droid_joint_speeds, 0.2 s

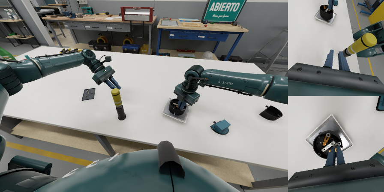R joints 88 29 -102 87 -91 77 102, 500 -120 78, 0 1 -100, -69 -73 -1, 6. L joints 86 52 -98 71 138 -81 -89, 498 235 152, -21 -69 -69, -97 21 9, 17. Torso joints 352. Base. Camera 109 15 522, 69 13 -71, 18 -98 0

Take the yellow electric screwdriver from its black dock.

[0.05, 0.02, 0.03, 0.03, 0.03, 0.05, 0.01, 0.93, 0.00, 0.00, 0.00, 0.00, 0.00, 0.00, 0.00, 0.85, 0.000, 0.000, 0.000, 0.00]
